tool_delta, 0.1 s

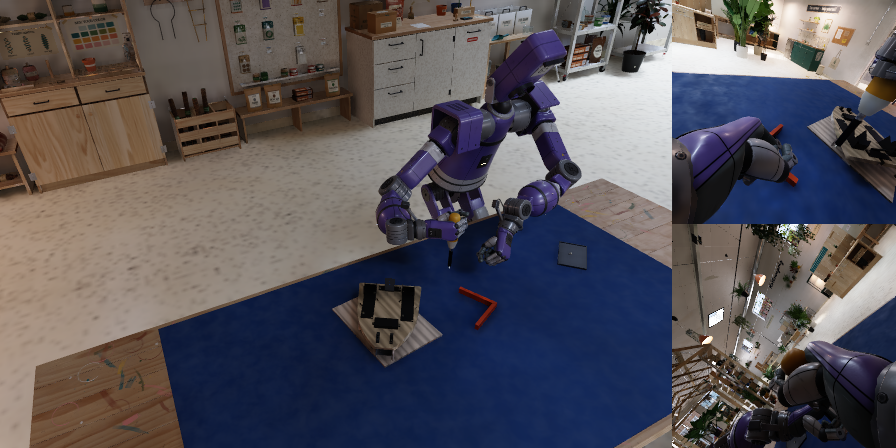R 366 811 1266, 82 -4 57, 57 -4 -82, 0, tips 36 63 103, 20 35 70, 5 34 69, -9 32 63. L 424 994 1268, -73 69 2, -11 -14 98, 0, tips 35 -65 102, 21 -42 64, 5 -40 64, -10 -38 58. Base. Camera 1104, -3 54 84, 100 5 0

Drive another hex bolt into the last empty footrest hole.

R501500500500499500500t498502499i502508486m499510492r499509490 L500500500t500499500i500500501m500500500r500500501 B500466501
